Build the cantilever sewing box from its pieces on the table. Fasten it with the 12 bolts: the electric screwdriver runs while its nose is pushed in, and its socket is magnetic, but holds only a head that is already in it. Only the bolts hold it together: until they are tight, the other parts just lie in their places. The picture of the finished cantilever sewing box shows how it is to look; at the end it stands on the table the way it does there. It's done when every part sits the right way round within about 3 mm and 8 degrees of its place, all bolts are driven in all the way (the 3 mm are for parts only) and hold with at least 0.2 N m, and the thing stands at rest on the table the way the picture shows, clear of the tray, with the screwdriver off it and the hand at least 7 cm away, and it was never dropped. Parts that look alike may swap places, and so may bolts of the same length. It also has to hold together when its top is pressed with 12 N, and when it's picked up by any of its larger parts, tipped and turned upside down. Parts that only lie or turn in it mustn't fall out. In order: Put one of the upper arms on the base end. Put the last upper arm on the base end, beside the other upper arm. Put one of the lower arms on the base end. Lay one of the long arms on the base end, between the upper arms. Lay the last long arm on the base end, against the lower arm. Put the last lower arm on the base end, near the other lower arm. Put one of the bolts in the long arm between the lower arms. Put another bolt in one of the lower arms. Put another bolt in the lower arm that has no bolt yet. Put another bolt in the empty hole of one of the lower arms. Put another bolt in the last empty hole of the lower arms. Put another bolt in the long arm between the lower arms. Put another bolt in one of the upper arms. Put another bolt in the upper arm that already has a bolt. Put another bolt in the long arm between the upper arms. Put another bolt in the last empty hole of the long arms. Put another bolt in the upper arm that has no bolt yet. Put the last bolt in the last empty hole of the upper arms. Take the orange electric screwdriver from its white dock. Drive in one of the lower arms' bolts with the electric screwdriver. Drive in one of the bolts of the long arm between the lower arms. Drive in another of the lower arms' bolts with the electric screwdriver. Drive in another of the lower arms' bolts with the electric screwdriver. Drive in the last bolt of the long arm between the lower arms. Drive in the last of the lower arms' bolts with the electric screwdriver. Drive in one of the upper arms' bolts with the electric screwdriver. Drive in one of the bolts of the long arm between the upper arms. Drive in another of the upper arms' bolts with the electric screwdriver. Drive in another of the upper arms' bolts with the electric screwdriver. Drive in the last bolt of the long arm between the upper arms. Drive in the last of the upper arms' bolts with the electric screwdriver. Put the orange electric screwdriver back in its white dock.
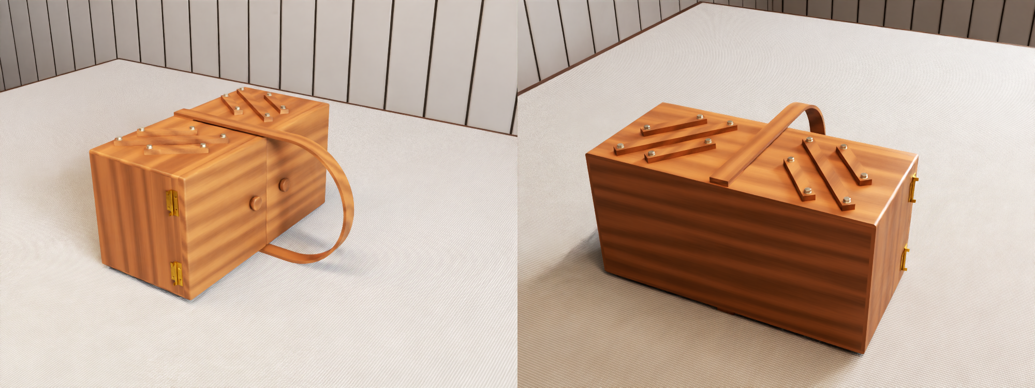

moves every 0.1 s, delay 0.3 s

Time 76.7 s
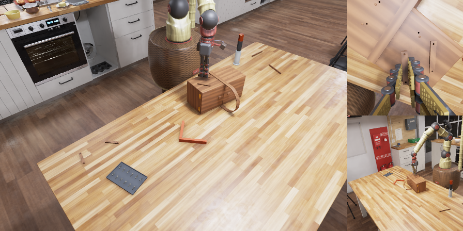C542 R538658513499600501465500406011e516515583

hold
hold
hold
hold
hold
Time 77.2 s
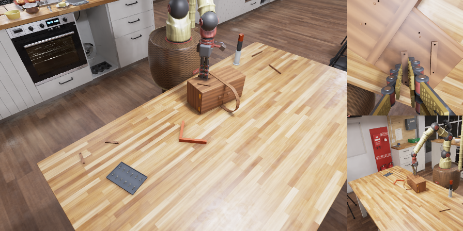C542 R538659513499600501465501406011e516515582

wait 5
R500501501
R500503500
R500503500
R500501500
R499500501
R499500501
hold
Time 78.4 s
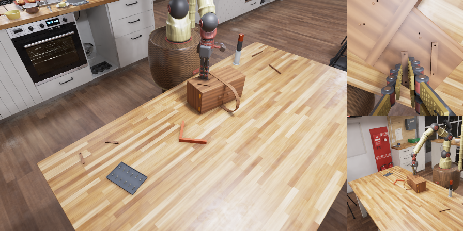C542 R539660513499600501465501406011e516516581

R500500501
hold
R500500501
R500500501
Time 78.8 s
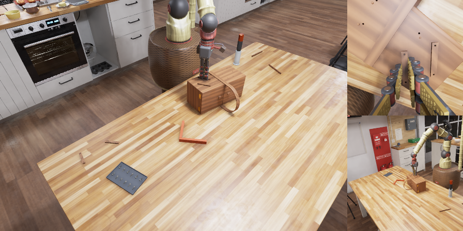C542 R538661513499600501465501406011e516516581

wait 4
R500500501500500500514
R500500501500500500508
hold
hold
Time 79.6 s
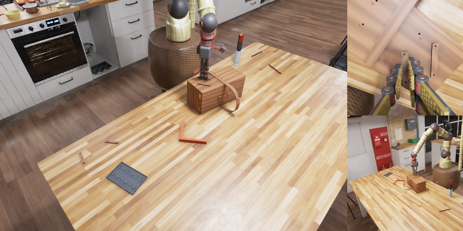C542 R539661513499600501465500406011e516516581

hold
hold
hold
hold
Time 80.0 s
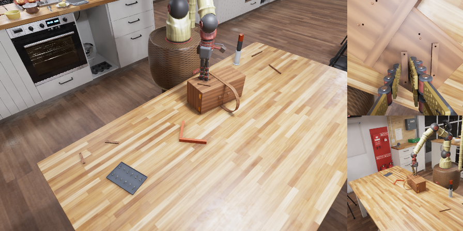C542 R539661513499600501465500406019e516516581

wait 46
R500497502
R500494502
R498489500
R496484499
R490481494
R482482487500499500532
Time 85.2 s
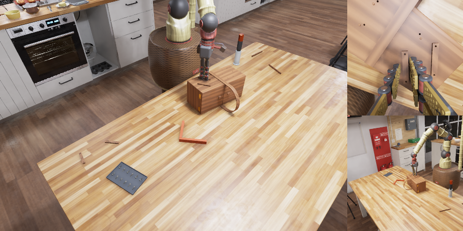C542 R539660513499600501465500406019e516516581

R470488480
R460494475500498500500
R455501472500497501500
R454505469500497501500
